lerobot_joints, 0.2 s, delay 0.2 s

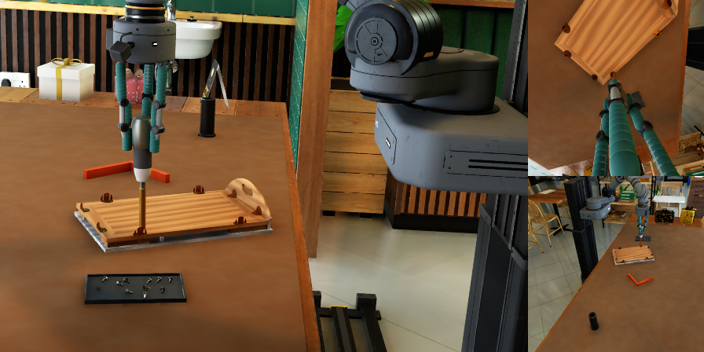R joints -47 80 44 82 -17 64 14, 532 -119 186, 0 0 -100, -90 -44 0, 37. Torso joints 789. Base. Camera 337 1227 528, -1 -96 -28, -100 -1 6
{"j1.pos": -47.0, "j2.pos": 79.8, "j3.pos": 43.7, "j4.pos": 81.9, "j5.pos": -17.0, "j6.pos": 63.6, "j7.pos": 13.5, "grip.pos": 29, "t1.pos": 788.5, "forward.pos": 0.0, "left.pos": 0.0, "turn_left.pos": 0.0}

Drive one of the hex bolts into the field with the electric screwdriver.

{"j1.pos": -47.0, "j2.pos": 79.8, "j3.pos": 43.1, "j4.pos": 82.1, "j5.pos": -17.1, "j6.pos": 64.2, "j7.pos": 13.4, "grip.pos": 15, "t1.pos": 788.7, "forward.pos": 0.0, "left.pos": 0.0, "turn_left.pos": 0.0}
